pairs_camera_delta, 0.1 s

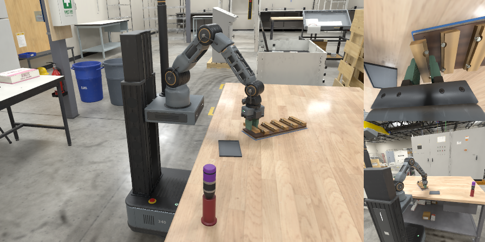R 338 25 1402, 2 92 38, 92 -16 34, 24. Base. Camera 616, -3 -92 -38

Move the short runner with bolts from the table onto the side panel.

position x=+0 y=+2 z=+1 grip=-23 | base forward=+0 left=+0 turn_left=+0.0
